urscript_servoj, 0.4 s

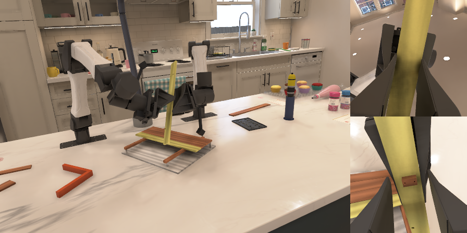R joints 18 17 97 32 31 97, 406 -12 215, 1 91 -42, 86 21 46, 49. L joints 25 15 133 -66 37 -20, 426 -8 170, 21 -97 9, 87 22 45, 31. Camera 1169 -317 412, -88 38 -30, 41 91 -7
servoj([0.3111, 0.2907, 1.6962, 0.5634, 0.5338, 1.6978]) # right
rq_move(89) # right
servoj([0.4306, 0.2614, 2.3218, -1.1550, 0.6456, -0.3501]) # left
rq_move(151) # left

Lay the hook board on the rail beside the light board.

servoj([0.2583, 0.2784, 1.6769, 0.6696, 0.5267, 1.6174]) # right
servoj([0.4318, 0.2671, 2.3191, -1.1493, 0.6467, -0.3524]) # left
rq_move(167) # left
